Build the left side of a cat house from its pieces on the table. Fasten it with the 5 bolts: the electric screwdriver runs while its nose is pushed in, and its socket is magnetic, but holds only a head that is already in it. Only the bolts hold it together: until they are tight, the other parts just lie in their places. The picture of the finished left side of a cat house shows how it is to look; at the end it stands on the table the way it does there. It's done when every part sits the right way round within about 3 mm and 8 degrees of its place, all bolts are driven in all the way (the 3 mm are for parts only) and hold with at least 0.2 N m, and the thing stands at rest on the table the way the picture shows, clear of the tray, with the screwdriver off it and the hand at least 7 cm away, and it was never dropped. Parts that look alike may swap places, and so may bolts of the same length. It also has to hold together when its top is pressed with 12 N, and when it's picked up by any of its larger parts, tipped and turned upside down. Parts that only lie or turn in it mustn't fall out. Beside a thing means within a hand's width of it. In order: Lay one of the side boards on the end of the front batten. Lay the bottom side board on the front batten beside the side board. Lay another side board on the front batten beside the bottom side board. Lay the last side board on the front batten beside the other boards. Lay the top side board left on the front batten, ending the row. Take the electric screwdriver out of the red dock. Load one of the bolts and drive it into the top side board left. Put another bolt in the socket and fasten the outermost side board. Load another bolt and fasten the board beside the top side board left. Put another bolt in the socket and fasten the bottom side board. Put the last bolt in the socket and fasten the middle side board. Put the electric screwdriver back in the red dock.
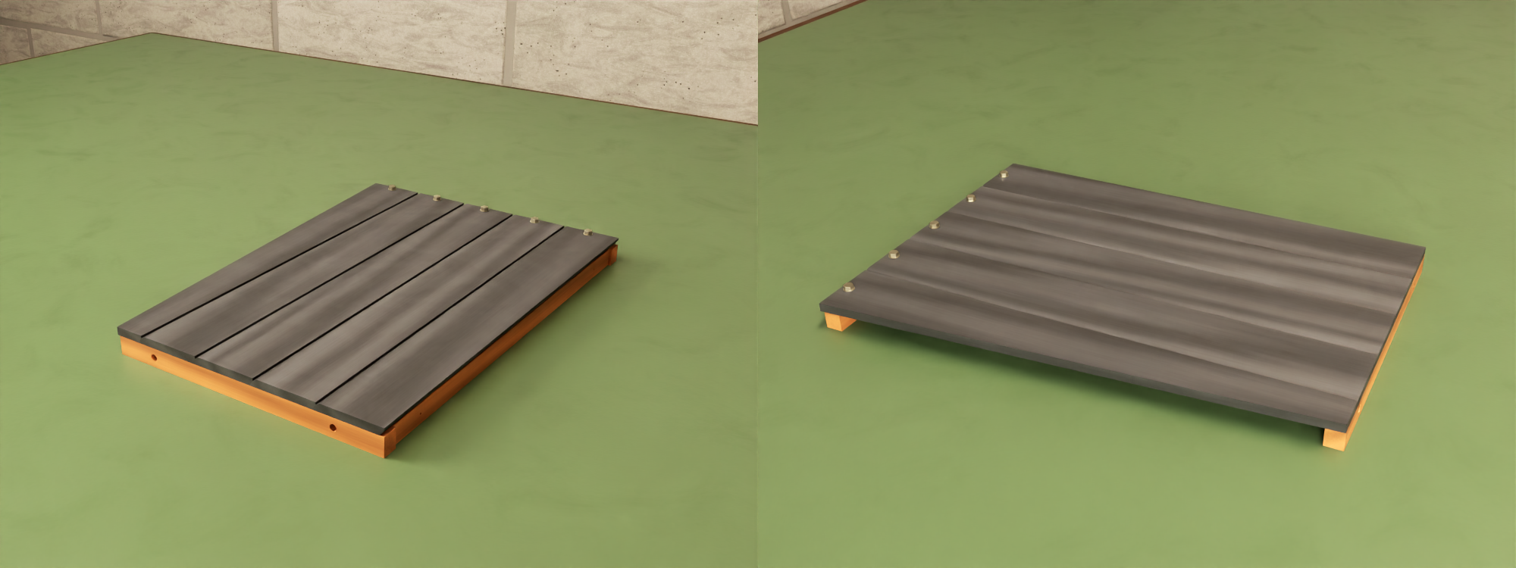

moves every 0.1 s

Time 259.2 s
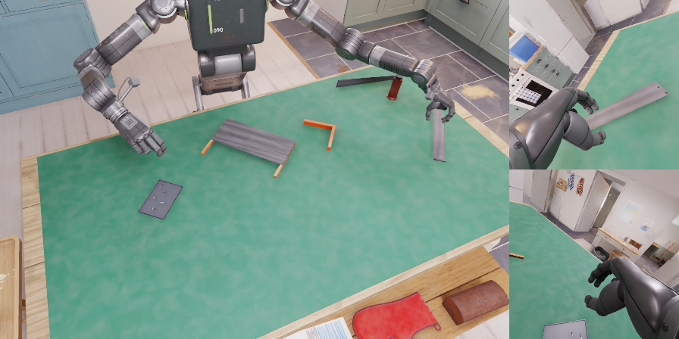C550 R427710445536593492565469430023t515528624i524566625m506566625r490540566l479539559e360694531 L684752523504600499402504521043t515482624i524425625m506424626r490460566l479461560e598705582

B473546466
B478537472
B484527480
B491514489
hold
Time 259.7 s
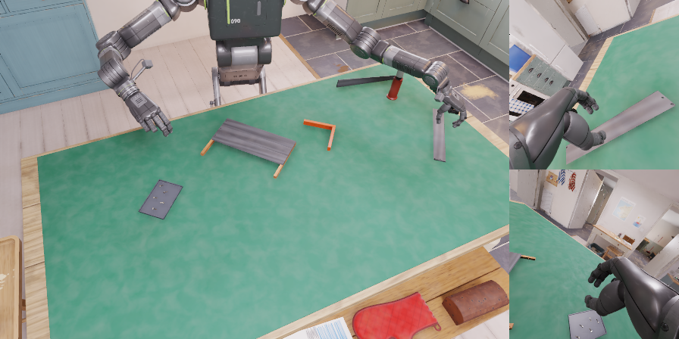C550 R429710464535593489558469425023t515528624i524566625m506566625r490540566l479539559e370694555 L692752518503600498405504530043t515482624i524425625m506424626r490460566l479461560e611705585

hold
hold
hold
hold
hold
